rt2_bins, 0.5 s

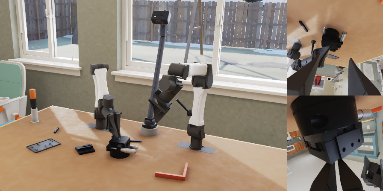R 308 -36 95, 63 75 -18, -76 65 4, 8. L 303 177 225, 8 -60 -80, 99 13 1, 64. Camera 1555 667 728, -87 -40 -28, -42 91 2

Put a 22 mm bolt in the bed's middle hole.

0 128 128 127 128 128 128 176 128 128 128 128 128 128 39
